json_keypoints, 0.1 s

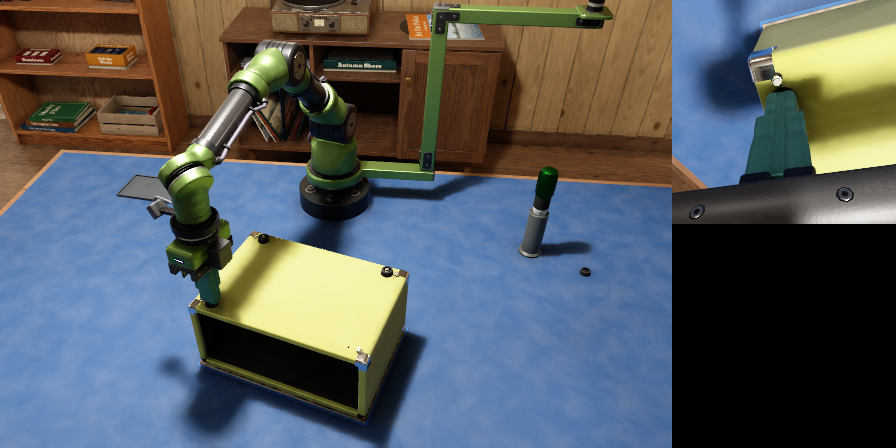R 516 -128 171, 0 0 -100, -95 31 0, 0. Camera 1140 166 814, -78 -11 -61, -13 99 -1
{"arm": {"points": [515.6, -128.6, 291.2, 525.2, -131.6, 171.2, 506.2, -125.3, 171.2]}}

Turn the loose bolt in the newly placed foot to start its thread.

{"arm": {"points": [515.5, -128.8, 289.2, 525.5, -127.4, 169.2, 505.7, -130.0, 169.2]}}
